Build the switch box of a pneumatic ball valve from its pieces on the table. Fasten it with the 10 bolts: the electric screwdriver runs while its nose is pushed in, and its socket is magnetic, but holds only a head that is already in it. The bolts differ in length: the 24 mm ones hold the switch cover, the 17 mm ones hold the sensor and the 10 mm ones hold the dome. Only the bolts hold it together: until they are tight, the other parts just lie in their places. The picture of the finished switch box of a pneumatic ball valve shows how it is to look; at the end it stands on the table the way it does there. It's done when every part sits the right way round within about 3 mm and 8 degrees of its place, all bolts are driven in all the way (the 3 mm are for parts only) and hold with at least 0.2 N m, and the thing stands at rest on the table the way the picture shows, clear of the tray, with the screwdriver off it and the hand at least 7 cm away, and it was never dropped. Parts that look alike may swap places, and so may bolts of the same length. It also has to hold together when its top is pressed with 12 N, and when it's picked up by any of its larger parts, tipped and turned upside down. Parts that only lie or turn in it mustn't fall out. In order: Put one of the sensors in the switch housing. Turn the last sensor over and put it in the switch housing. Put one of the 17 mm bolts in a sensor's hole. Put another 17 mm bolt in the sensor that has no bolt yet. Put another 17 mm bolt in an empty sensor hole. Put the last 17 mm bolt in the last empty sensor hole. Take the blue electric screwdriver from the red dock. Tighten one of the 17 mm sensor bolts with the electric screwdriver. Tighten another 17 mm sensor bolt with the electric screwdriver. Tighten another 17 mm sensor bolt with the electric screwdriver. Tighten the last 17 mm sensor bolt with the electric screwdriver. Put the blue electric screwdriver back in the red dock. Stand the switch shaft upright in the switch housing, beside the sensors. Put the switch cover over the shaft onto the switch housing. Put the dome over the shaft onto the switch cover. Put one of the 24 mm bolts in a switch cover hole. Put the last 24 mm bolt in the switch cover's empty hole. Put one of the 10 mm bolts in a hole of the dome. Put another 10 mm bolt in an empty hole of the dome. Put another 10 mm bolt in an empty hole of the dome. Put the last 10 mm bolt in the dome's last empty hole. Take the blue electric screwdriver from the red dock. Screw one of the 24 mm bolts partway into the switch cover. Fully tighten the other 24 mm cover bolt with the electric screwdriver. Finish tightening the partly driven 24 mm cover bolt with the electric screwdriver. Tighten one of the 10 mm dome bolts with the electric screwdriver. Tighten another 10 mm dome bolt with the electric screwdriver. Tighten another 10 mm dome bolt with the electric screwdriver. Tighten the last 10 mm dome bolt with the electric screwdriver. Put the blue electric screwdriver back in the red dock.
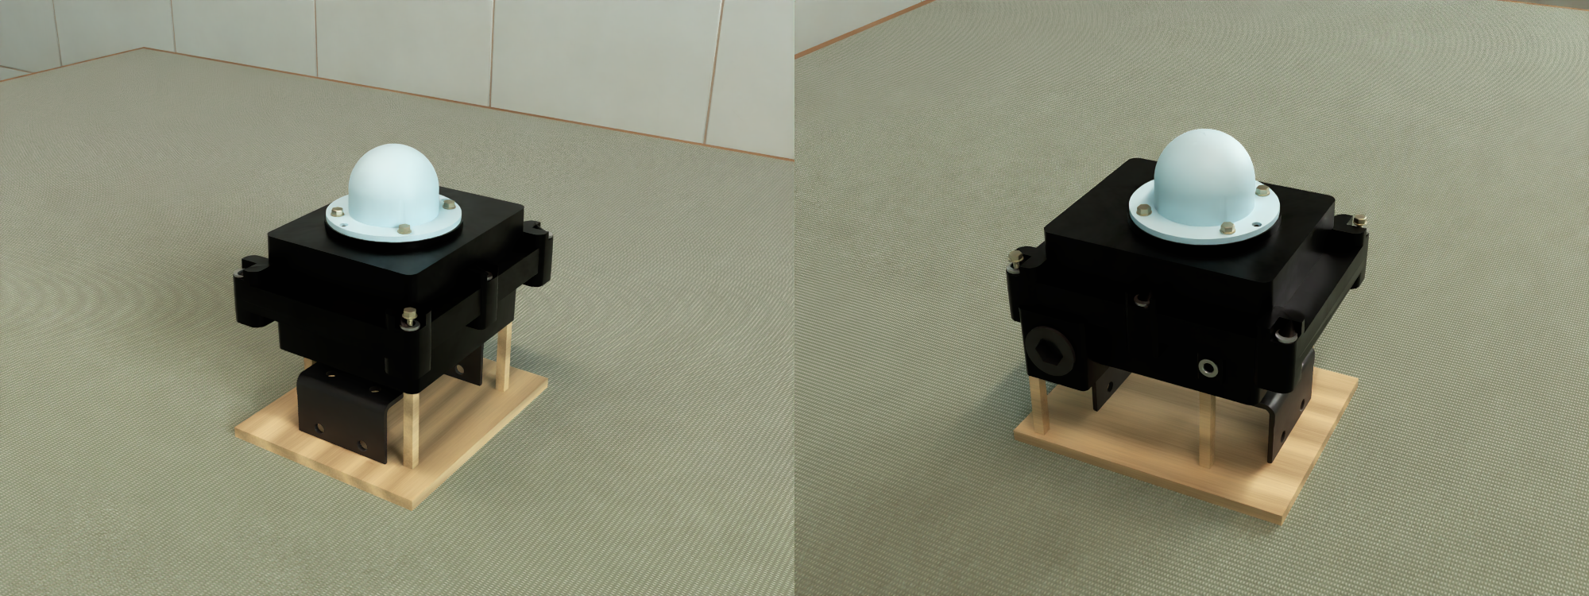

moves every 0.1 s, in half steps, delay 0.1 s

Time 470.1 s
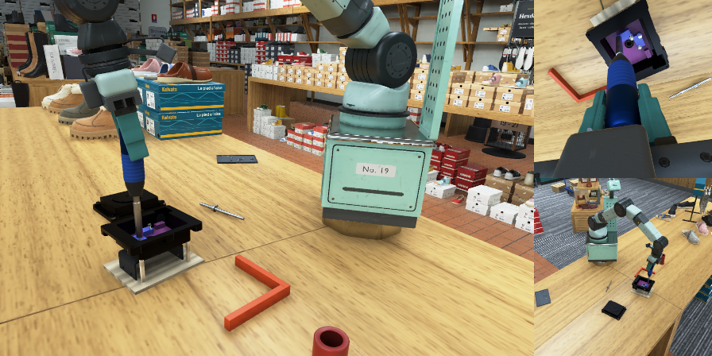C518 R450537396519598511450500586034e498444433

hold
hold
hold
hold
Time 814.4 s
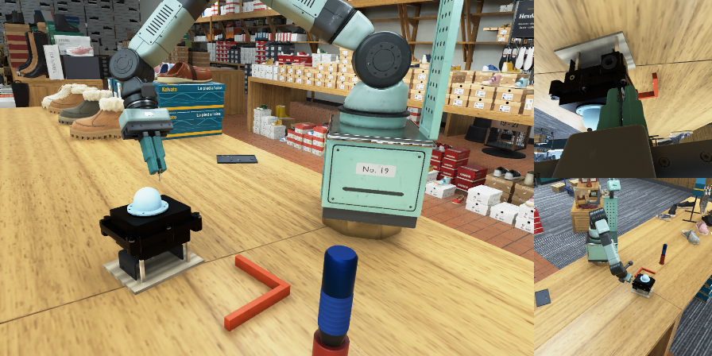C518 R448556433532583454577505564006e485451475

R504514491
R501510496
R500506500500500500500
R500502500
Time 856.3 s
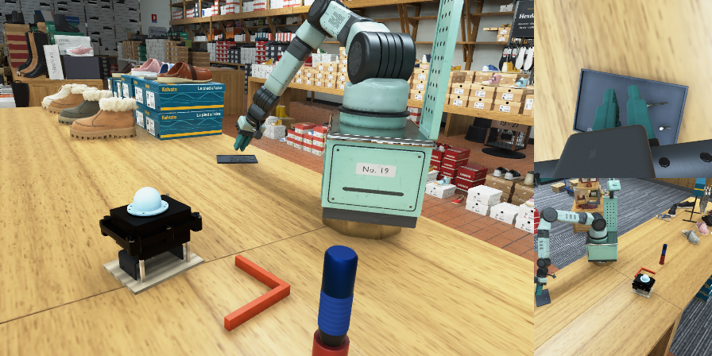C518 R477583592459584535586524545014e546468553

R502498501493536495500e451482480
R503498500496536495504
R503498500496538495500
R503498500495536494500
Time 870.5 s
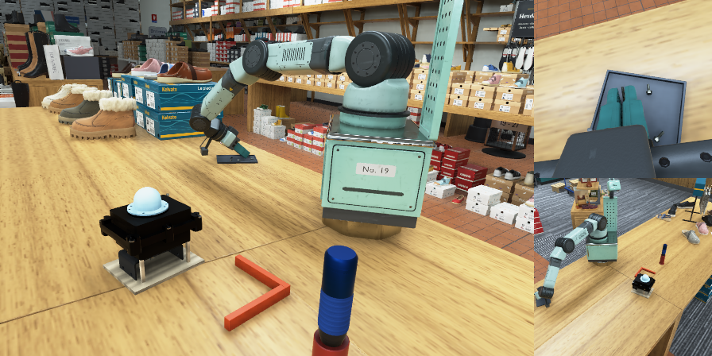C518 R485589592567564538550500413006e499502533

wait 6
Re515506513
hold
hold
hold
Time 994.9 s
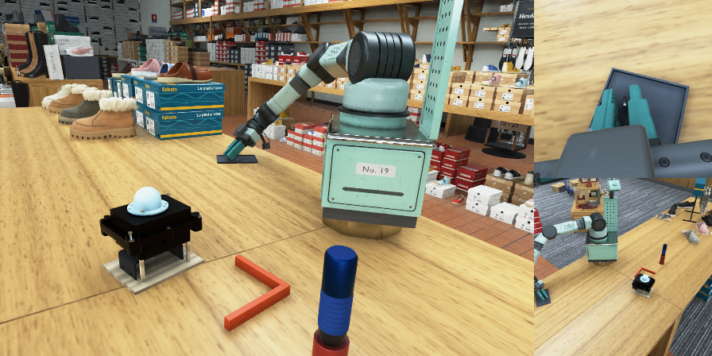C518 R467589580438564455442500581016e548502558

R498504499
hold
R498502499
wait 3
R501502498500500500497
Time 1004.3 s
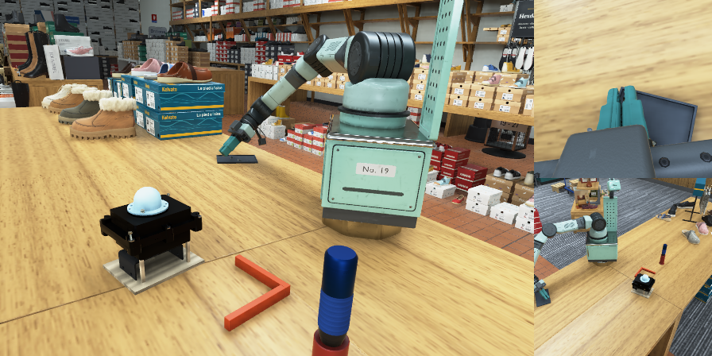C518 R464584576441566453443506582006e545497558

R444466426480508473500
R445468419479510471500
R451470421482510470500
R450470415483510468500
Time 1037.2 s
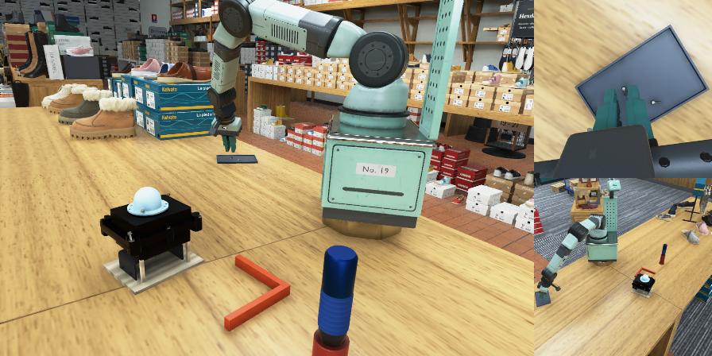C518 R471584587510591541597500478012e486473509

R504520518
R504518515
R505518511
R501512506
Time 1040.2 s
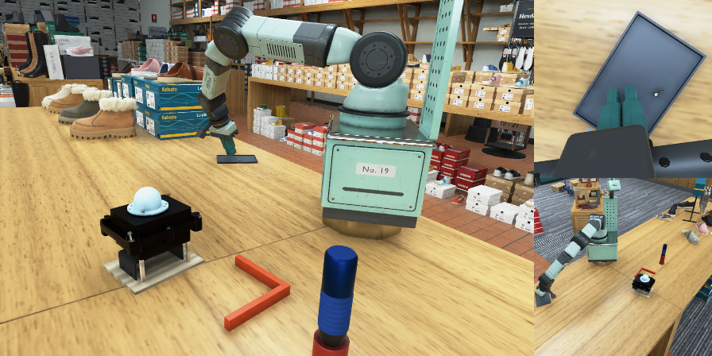C518 R471587587527590533578500437006e482486507

R497508493500518500500
R498510496500512500500
R501510498
R500510500
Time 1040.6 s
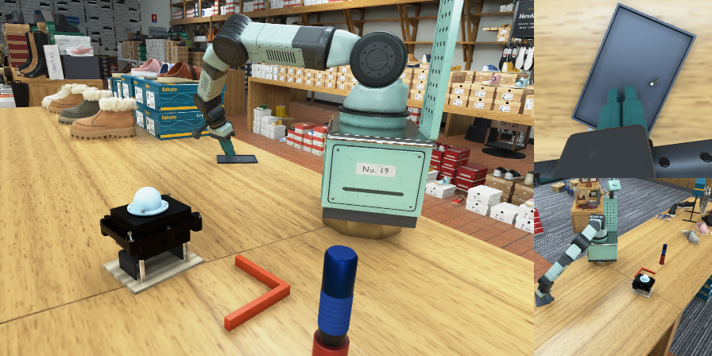C518 R471589585532590529567500426006e481490507

R500508500
R500506500
hold
R500502500500500500507
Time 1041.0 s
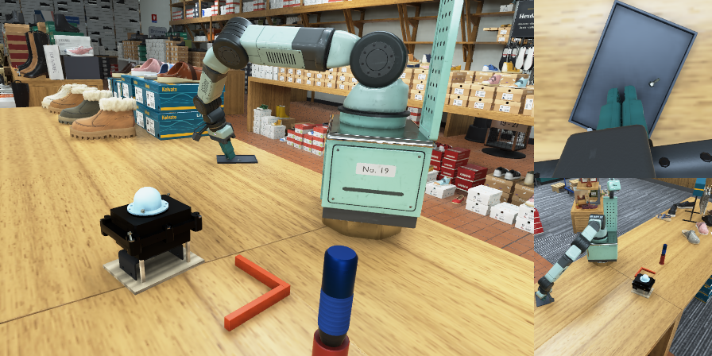C518 R471590585532590528567500426006e481491507

hold
hold
hold
hold
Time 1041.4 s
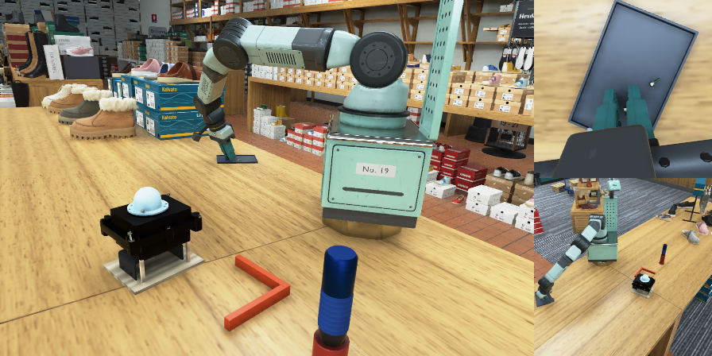C518 R471590585532590528567500426013e481492507

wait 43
R501498498
R500494500
R500490500497496500500
R500488500494490498500
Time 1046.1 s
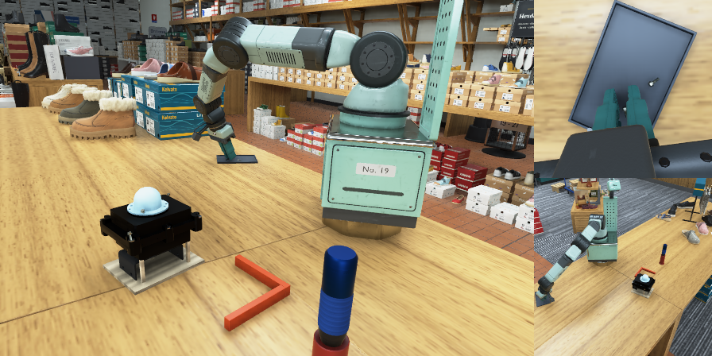C518 R471590585532590528567500426013e481491507

R500488500491484499500
R498490499488478499500
R500494500485474497500
R500496500482470497500
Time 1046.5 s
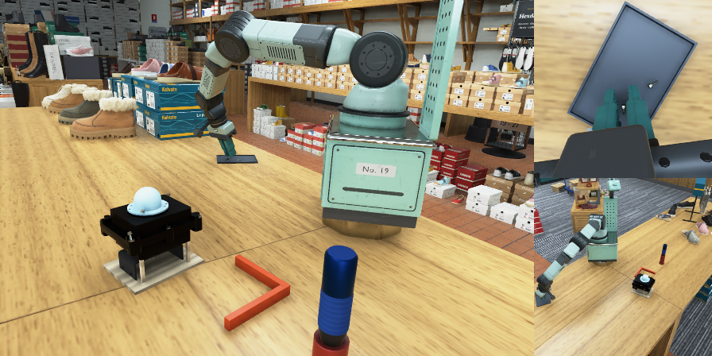C518 R471587585529592526576494436013e482487509

R500498500482468497500
R500498500482468497500
R498498499484468498500
R502498501483468500500
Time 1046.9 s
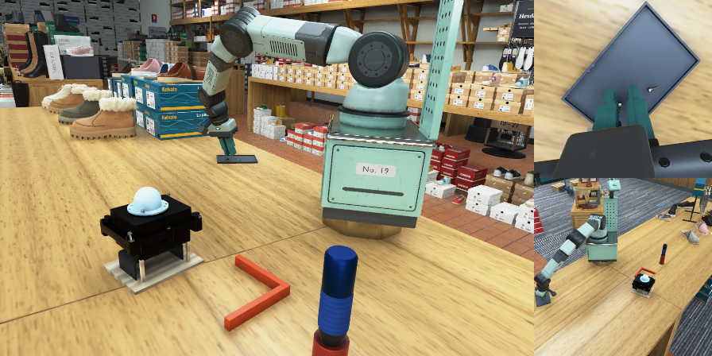C518 R471587585526594520589485456013e485484513

R501498498484466501500
R500498500484466501500
R500498500486466500500
R500498500484466501500
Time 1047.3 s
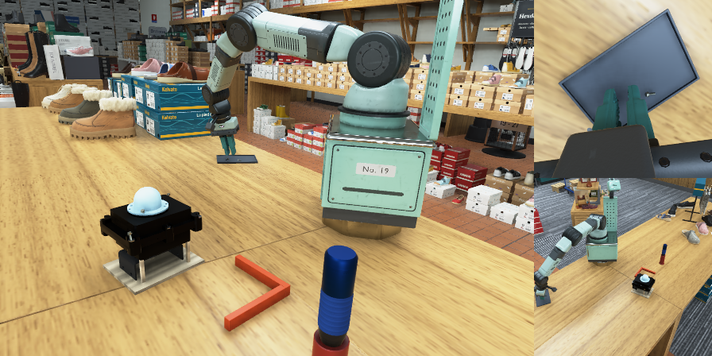C518 R471587585521597515597481482013e489481518

R500498500486466502500
R500498500488468504500
R501498498488468504500
R500496500488466504500
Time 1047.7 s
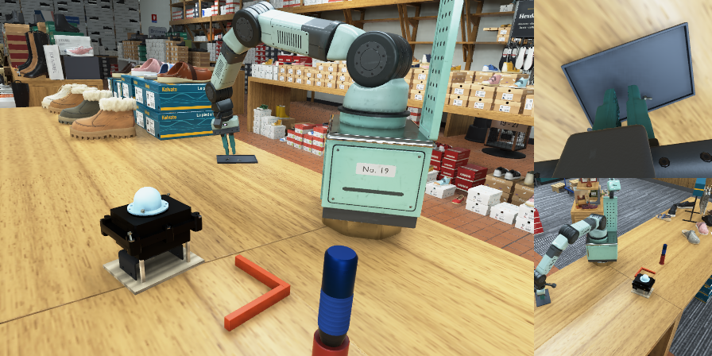C518 R471586584517598510598482508013e493478523

R500498500488464504500
R500498500488466504500
R500498500489466505500
R500498500488466506500
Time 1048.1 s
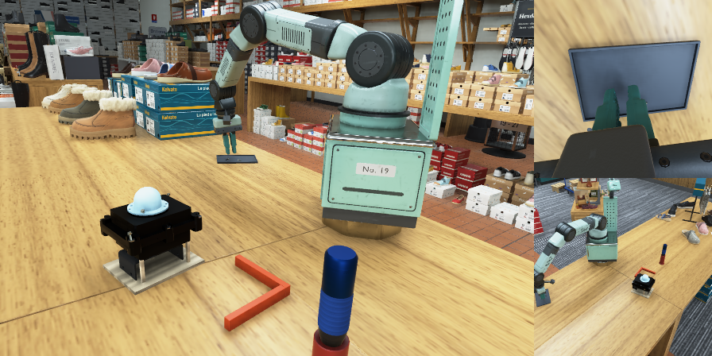C518 R471586584513599505594486531013e497476527

R500498500488466506500
R500496500491466506504
R498496499493466507500
R500498500491466509500
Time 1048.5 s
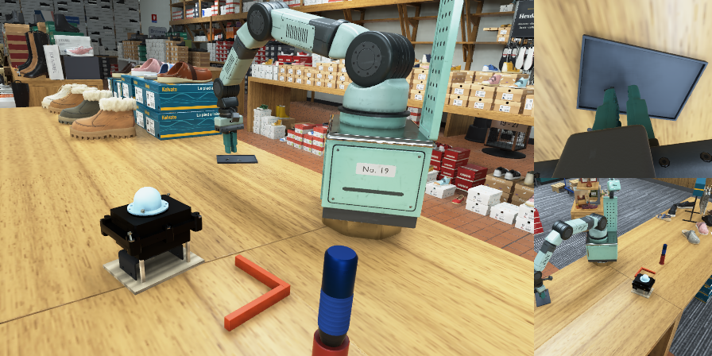C518 R471585584507600500582494557013e502475532

R500498500491464509497
R500498500493466507500
R500496500494466508500
R500498500493464510500
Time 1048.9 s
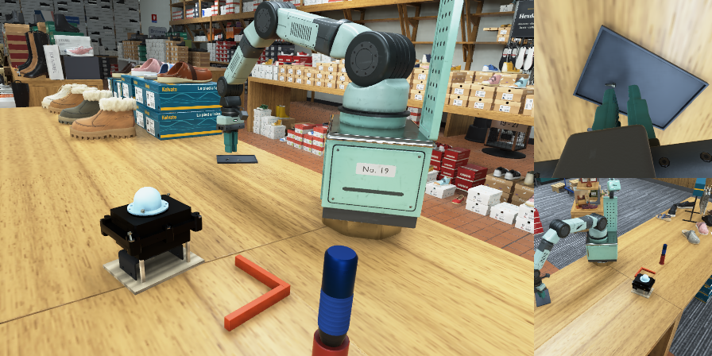C518 R471585584502600495564502576014e507474536

R500498500495466511500
R500498500495466511500
R500496500495466511500
R500498500496466509500
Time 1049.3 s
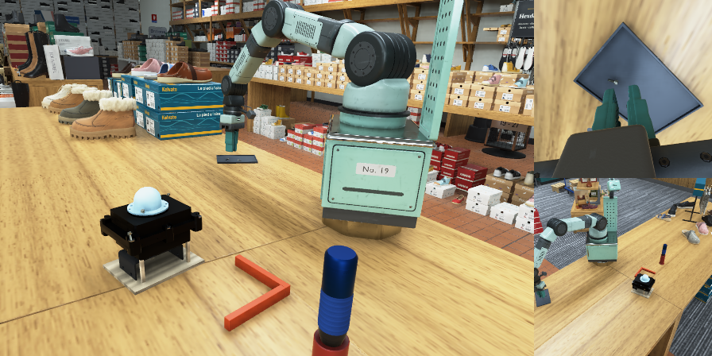C518 R471584584496599491542510590014e512474540

R500498500497466510500
R498498499496466512500
R500496500498466513500
R500496500499466512500
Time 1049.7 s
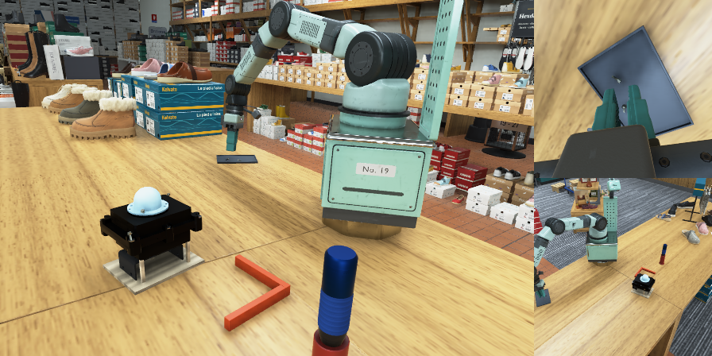C518 R471583584491599486517515597014e517475543

R500496500499466512500
R500498500498466513504
R500498500500466514500
R500496500502466514500
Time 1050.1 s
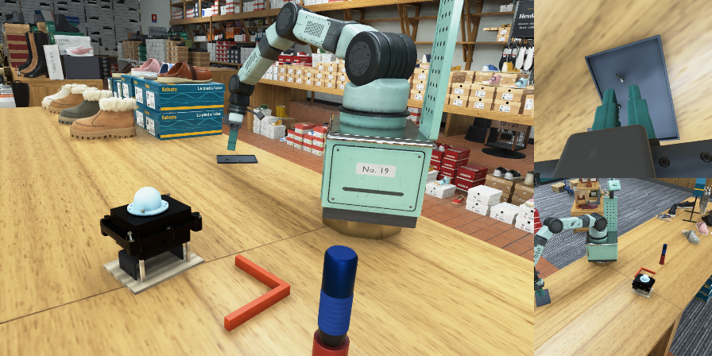C518 R471583584485597483491516598016e522475546

R500496500502466514497
R498496499500466514500
R500498500501466516500
R499498502504468515500
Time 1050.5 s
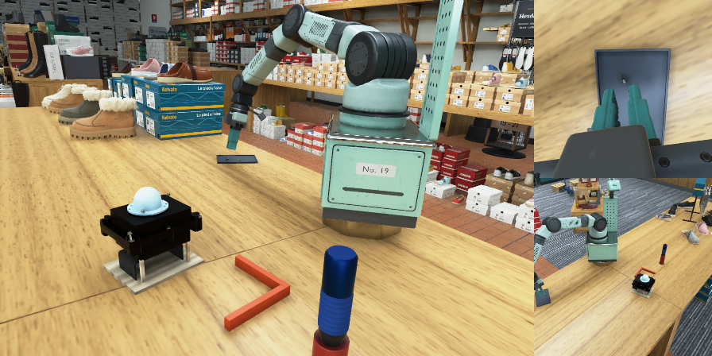C518 R470582584480596479464513593015e527477549

R499496502504468515500
R499496502504468515500
R500498500502470514500
R501498498504476512500
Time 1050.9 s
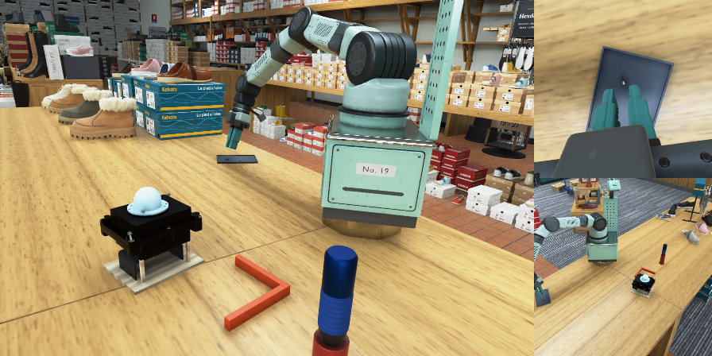C518 R470581585475594477445506583015e532478552

R501498498503484510500
R500498500501490506500
R499500502500494503500
hold
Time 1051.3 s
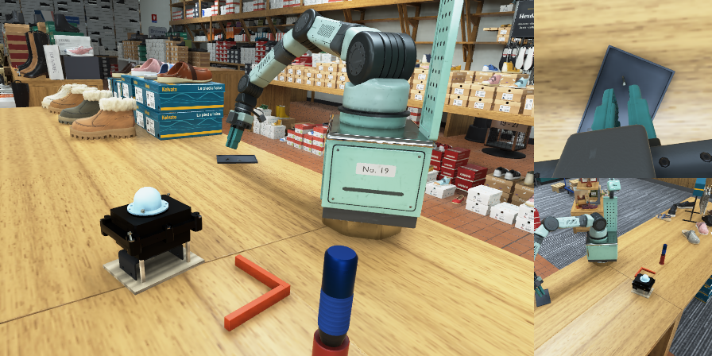C518 R470581585472593475434500575015e535480553

R500500500
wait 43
R500502500496500502500
R498504499492500504500
R498506496487500508500
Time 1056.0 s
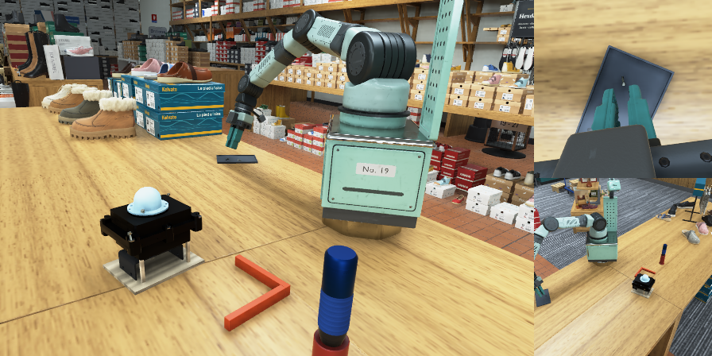C518 R470581585471592474433500575015e536481553

R498508496484500513500
R496512495480502518500
R493514493478500521500
R492512494477500525500
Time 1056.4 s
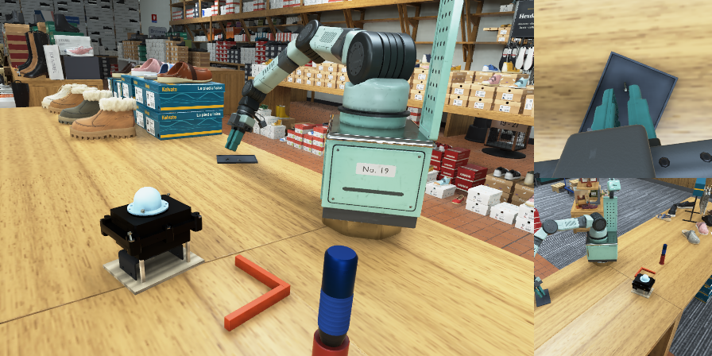C518 R470582584465587465433503574015e539489556

R492510494480500528500
R493512495484500526500
R493512495487500522500
R495514497490500515500
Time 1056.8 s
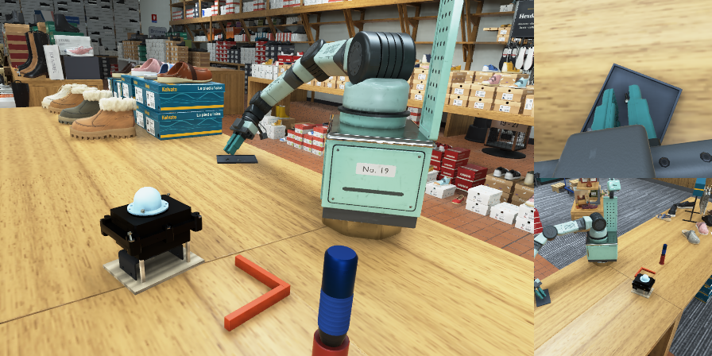C518 R468585582449571452433502574015e543502557

R495514497493500510500
R495510497
R497506498
R498504499
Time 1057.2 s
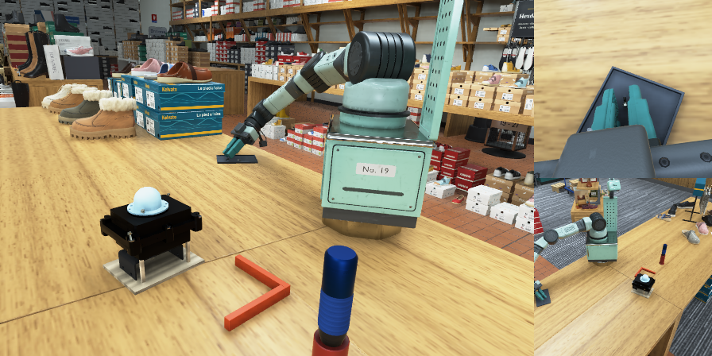C518 R467588582443564448433501574015e544510556

hold
hold
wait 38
R498502499
R498504499
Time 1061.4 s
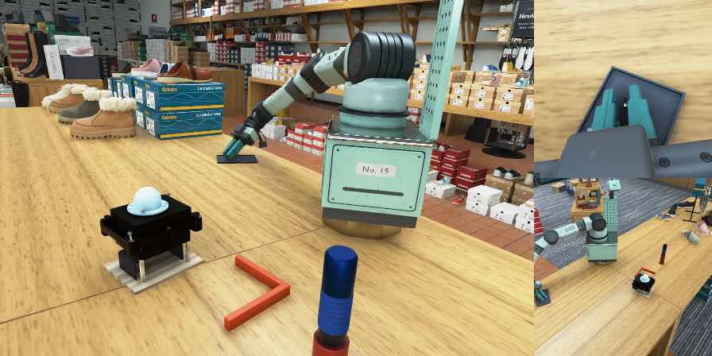C518 R467588582444564448433501574015e543510556

R498504499
R500504500
hold
R500502500
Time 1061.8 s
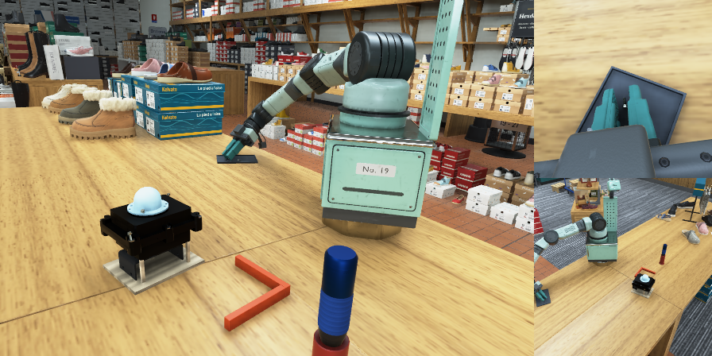C518 R467589581444564448433501574015e543511556

hold
R501502498
hold
R500502500500500500497
R500502500500500500497
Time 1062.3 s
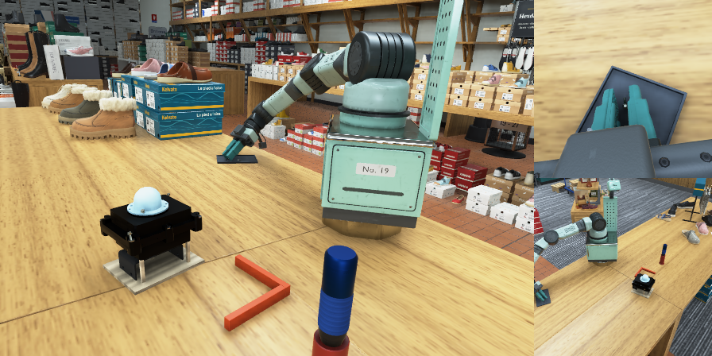C518 R467589581443564448433501574015e543511556

R500502500500500500497
R500502500500500500497
hold
R500500497500500500497
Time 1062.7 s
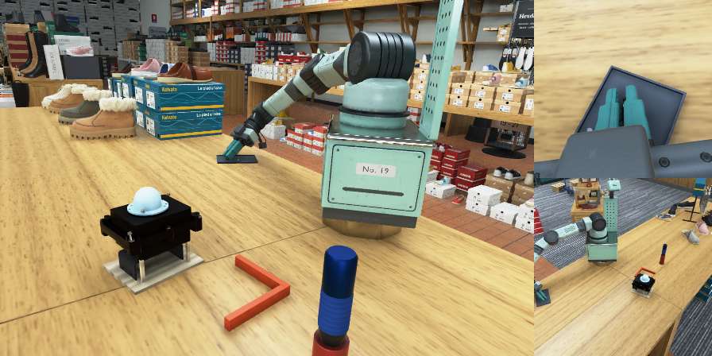C518 R467589581443564448433500574009e543511556

hold
hold
R499502502
hold
R500502500
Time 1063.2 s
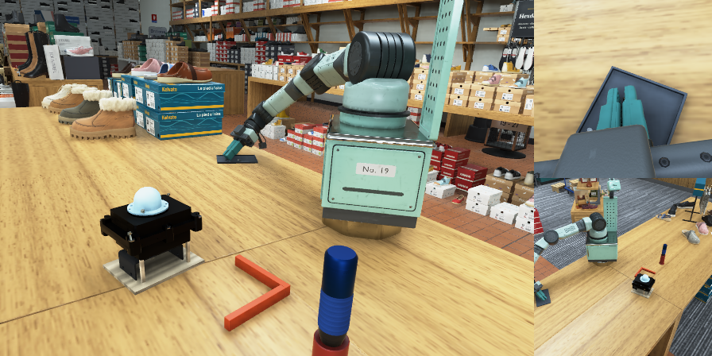C518 R467589581443564448433500574006e543511556

hold
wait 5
Re496494499
hold
hold
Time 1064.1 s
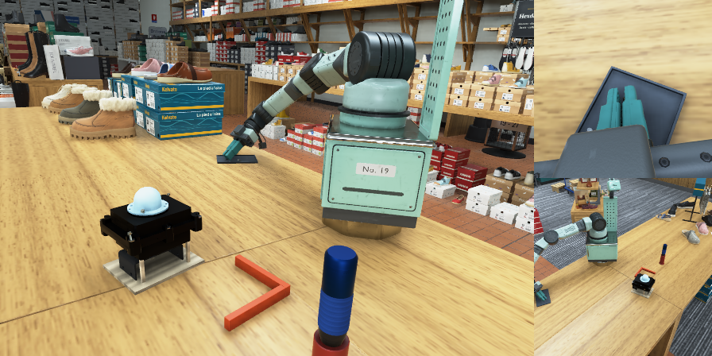C518 R466589581443564448433500574006e543510556

hold
hold
hold
hold
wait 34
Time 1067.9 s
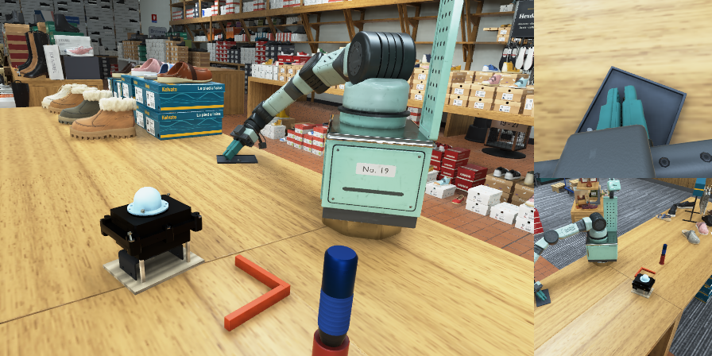C518 R466589581443564448433500574006e543510556

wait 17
R500498500
R500492497
R494482491502498497500
R487474484505494493500
R476468468509488491500
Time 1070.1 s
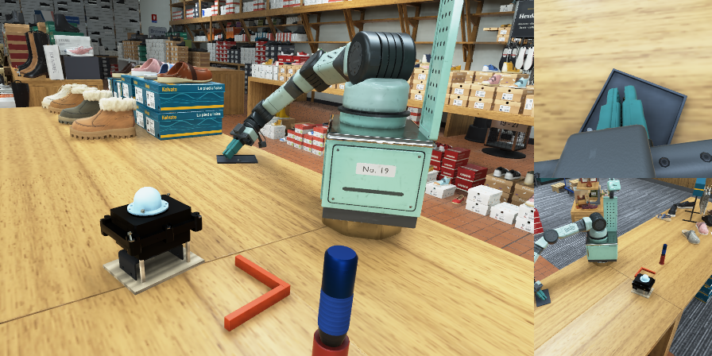C518 R466588580444565448432500574006e543507557

R466466454514482488500
R460466442516478484500
R454466433520476482500
R452468429522474483500
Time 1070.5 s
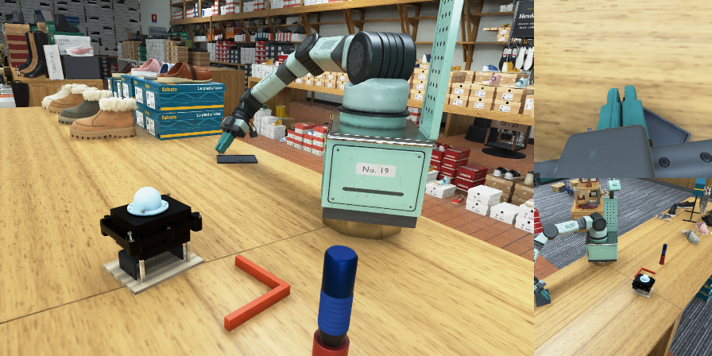C518 R460581572456573448424500565006e537494555

R455472429522474483500
R454472426522474486500
R457472425524474487500
R460474422524474487500
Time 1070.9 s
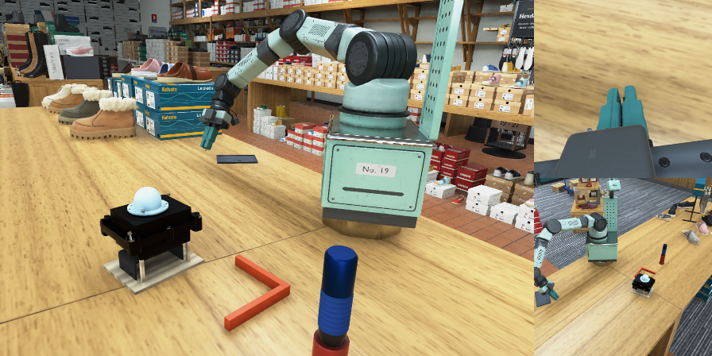C518 R450574556474585455413500550006e524479548

R462474422523474489500
R465472418523472492500
R467472418523472492500
R469474416525472493500
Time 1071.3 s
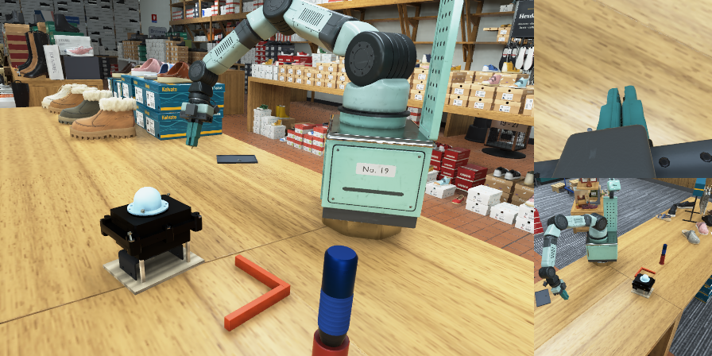C518 R442569539489594467405500531006e511467536

R471474416523472495500
R474476413522472496500
R477478412524472497500
R479478409524470497500
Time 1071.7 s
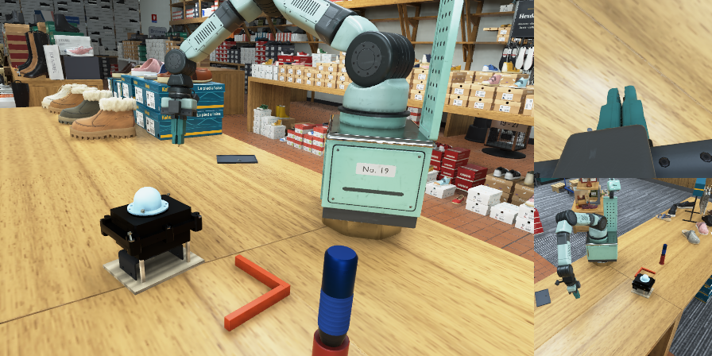C518 R436563521498598482401500511006e502456521

R482478408523470499500
R488478410522470501500
R490478407520470502500
R492478404522470503500
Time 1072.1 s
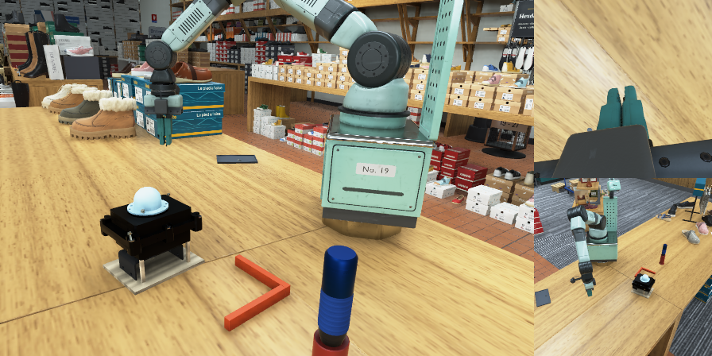C518 R432559504501600497400500492006e495448504

R497480404521470505500
R501482405518468506500
R505484403518468506500
R509486398517468507500
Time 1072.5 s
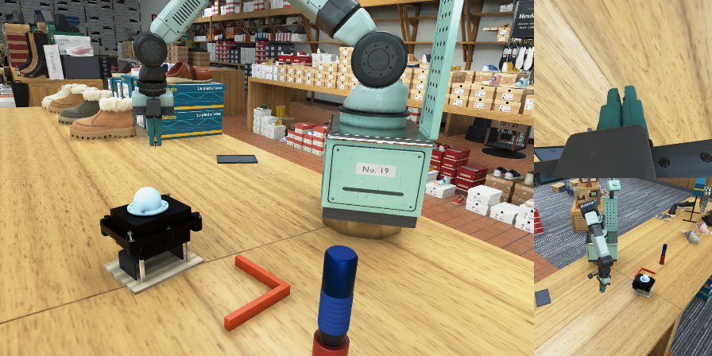C518 R431554482495599514406500467006e494441486

R512486400514468508500
R516486401514468508500
R520488399514466508500
R525490403513466509500
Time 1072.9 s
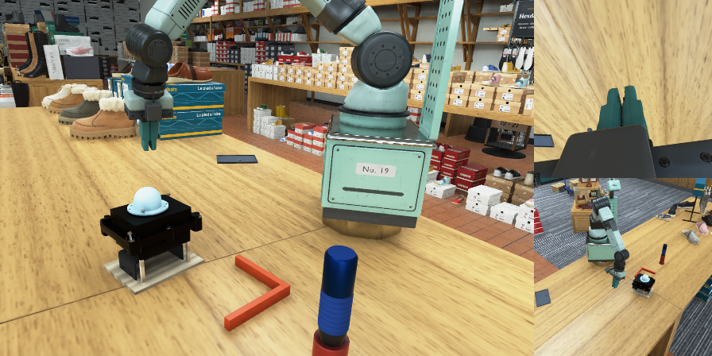C518 R434551460485596523416500445006e496436468

R529492400510466510500
R535494402509466509500
R538496405509466509500
R543496401506464509500
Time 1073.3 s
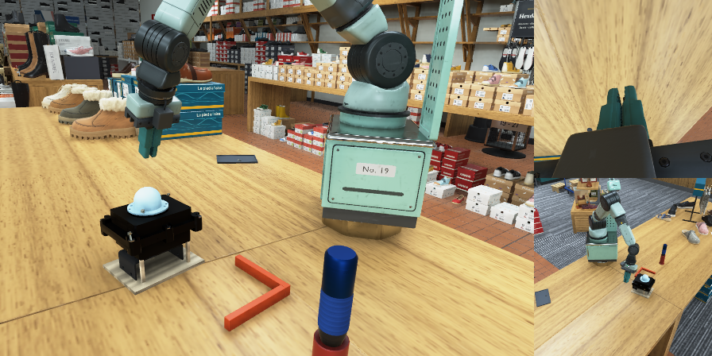C518 R439550442474593526430500428006e501433453

R544498406504464508500
R553500405504464508500
R557504410504464505500
R555510419502466504500
